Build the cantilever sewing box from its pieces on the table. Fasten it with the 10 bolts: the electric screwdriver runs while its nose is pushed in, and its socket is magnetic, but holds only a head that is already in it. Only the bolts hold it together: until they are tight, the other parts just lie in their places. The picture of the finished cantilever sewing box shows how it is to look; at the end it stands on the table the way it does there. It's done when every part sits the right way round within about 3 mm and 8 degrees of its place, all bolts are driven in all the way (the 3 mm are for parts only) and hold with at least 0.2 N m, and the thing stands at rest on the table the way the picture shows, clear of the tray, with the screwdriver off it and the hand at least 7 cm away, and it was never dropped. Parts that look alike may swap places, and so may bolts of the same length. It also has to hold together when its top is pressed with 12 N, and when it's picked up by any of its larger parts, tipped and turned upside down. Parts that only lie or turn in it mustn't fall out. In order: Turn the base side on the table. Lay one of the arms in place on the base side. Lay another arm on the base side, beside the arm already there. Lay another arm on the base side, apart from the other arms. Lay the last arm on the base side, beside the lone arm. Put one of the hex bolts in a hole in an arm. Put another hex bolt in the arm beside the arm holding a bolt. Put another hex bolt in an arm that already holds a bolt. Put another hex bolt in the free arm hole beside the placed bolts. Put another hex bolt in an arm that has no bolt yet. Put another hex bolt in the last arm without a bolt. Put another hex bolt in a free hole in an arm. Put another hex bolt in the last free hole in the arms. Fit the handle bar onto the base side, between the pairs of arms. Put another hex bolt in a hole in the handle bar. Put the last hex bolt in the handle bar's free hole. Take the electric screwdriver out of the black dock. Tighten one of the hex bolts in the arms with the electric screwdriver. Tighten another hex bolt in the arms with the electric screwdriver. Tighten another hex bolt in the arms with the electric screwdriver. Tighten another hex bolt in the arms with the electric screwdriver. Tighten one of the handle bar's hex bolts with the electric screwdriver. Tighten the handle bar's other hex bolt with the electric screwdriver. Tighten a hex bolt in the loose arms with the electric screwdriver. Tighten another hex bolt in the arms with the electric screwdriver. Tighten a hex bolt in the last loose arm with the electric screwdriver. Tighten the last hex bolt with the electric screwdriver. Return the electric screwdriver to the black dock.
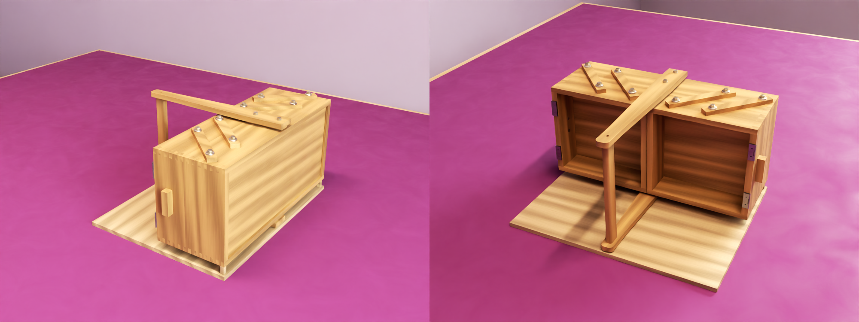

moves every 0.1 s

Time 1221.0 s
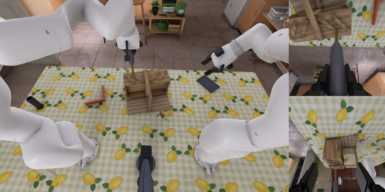C557 R586637388443582502496500400075e587557290 L481611395501594535400500502031e412556291

hold
hold
hold
hold
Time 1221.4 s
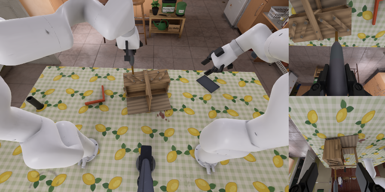C557 R586637388443582502496500400075e587557290 L481612395501594535400500502031e413556291

hold
hold
hold
L499507499
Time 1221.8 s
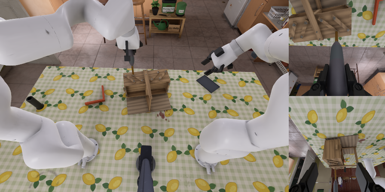C557 R586637388443582502496500400075e587557290 L481612395501594535400500502031e413556291

hold
L500508499
hold
L499508500
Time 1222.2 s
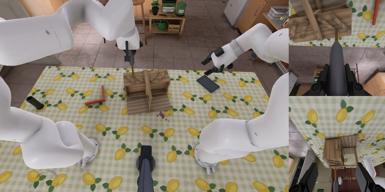C557 R586637388443582502496500400075e587557290 L481612395501594535400500501031e412556291

hold
L499508500
hold
hold
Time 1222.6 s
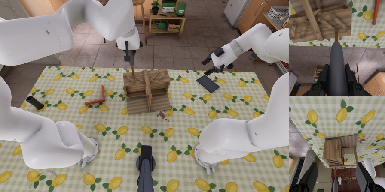C557 R586637388443582502496500400075e587557290 L481612395501594535400500502031e413556291

hold
L500507499
hold
L500508499
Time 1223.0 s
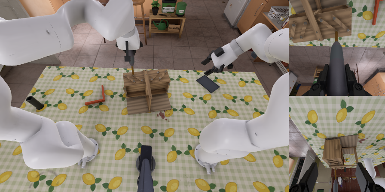C557 R586637388443582502496500400075e587557290 L481612395501594535400500502031e413556291

hold
hold
L499508499
hold
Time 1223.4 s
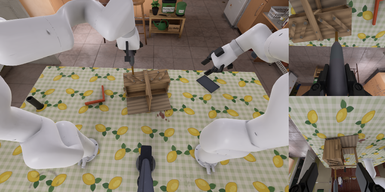C557 R586637388443582502496500400075e587557290 L481612395501594535400500502031e413556291

L499508500
hold
hold
hold
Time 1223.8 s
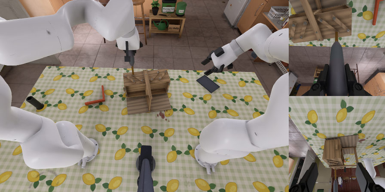C557 R586637388443582502496500400075e587557290 L481613395501594535400500502031e413556291

hold
hold
hold
hold
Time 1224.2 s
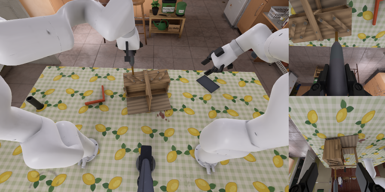C557 R586637388443582502496500400075e587557290 L481613395501594535400500502031e413556291

hold
L499508499
hold
hold
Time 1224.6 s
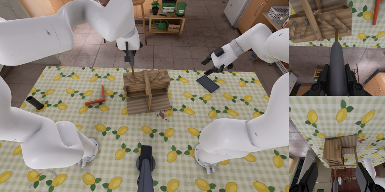C557 R586637388443582502496500400075e587557290 L481613395501594535400500502031e413556291

L499508499
hold
hold
hold
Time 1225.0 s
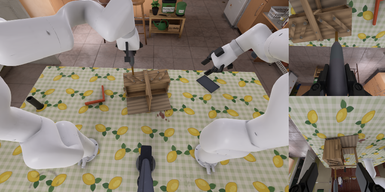C557 R586637388443582502496500400075e587557290 L481613395501594535400500502031e412556291

hold
hold
hold
hold
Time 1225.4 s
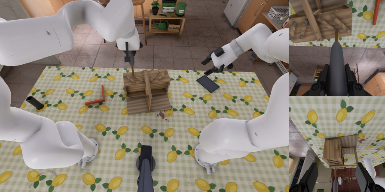C557 R586637388443582502496500400075e587557290 L481613395501594535400500501031e412556291

hold
hold
hold
L499508500
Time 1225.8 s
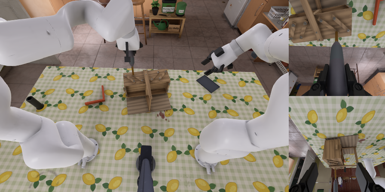C557 R586637388443582502496500400075e587557290 L481613395501594535400500502031e412556291

hold
hold
hold
hold
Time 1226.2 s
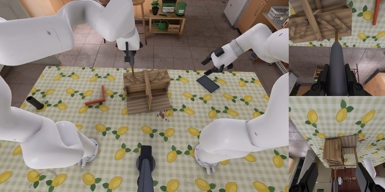C557 R586637388443582502496500400075e587557290 L481613395501594535400500502031e413556291

hold
L499504500
L500497501
L500490502
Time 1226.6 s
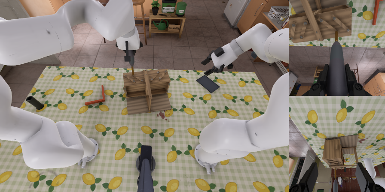C557 R586637388443582502496500400075e587557290 L481612395501594534400500502031e413556292

L500485501
L499478500
L501481497
L503488492
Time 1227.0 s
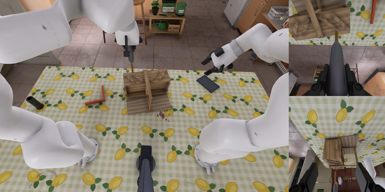C557 R586637388443582502496500400075e587557290 L481606395500594534400500502031e413556292

L504491487
L504493483500500500500e490501496
L503498480
L502498481499500500500
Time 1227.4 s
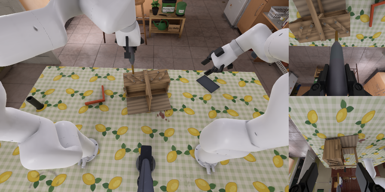C557 R586637388443582502496500400075e587557290 L482604389500594534400499501031e410557290

L502498483
L501499488
L501500492499500501500
hold
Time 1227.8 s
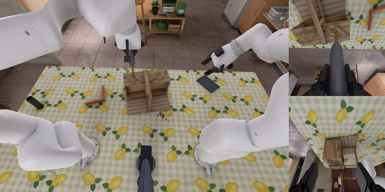C557 R586637388443582502496500400075e587557290 L483603384500594533400499502031e407557288

L501500499
hold
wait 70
L500501500
L500506500
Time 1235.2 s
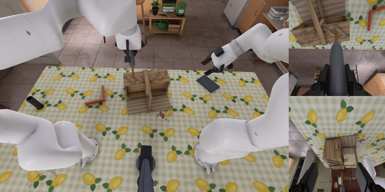C557 R586637388443582502496500400075e587557290 L483604383499594533400499502031e408557288

L500510500
L499512499
L499510499
L500507500
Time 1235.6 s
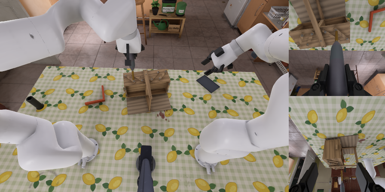C557 R586637388443582502496500400075e587557290 L483609383499594533400499502031e407557288

L501505500
L500504500
L500503499
L499501499
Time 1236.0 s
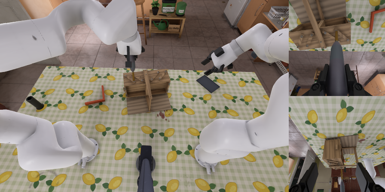C557 R586637388443582502496500400075e587557290 L483611383500595533400499502031e407557288

L499501499
L499502499
L500504499
L500505499
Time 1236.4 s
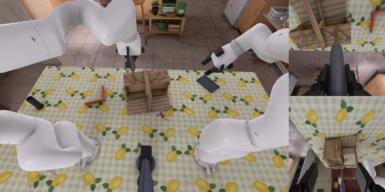C557 R586637388443582502496500400075e587557290 L483611383500594533400500502031e407557288

L500507500
L500507499
L500507499
L500508499
